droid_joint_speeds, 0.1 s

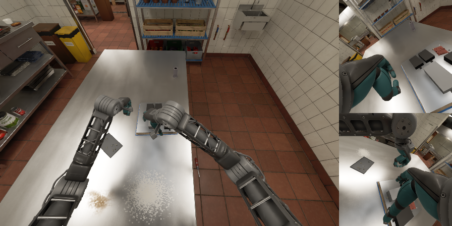R joints 46 9 -50 105 37 -87 18, 488 83 970, -2 1 -100, 69 72 0, 96, tips 15 -12 123, 21 105 124, 4 107 125, -12 107 122. L joints 31 25 -21 102 19 -87 25, 612 237 920, 0 0 -100, -100 -4 0, 2, tips 18 -35 106, 18 -59 108, 6 -44 74, -10 -40 66. Torso joints 329. Base. Head 0 57. Camera 230 0 1480, 55 0 -84, 0 -100 0

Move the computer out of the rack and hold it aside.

[0.14, 0.27, -0.07, -0.21, 0.54, 0.43, -0.64, 0.00, 0.000, 0.000, 0.000, 0.001, -0.013, 0.007, -0.001, -0.012, 0.003, 0.000, 0.000, 0.000, 0.00, 0.01, 0.01, 0.02, 0.01, -0.03, 0.00, 0.98, 0.000, 0.000, 0.000, 0.000, 0.000, 0.000, 0.000, 0.000, 0.000, 0.000, 0.000, 0.000, -0.012, 0.000, 0.000, 0.00, 0.00, 0.00]
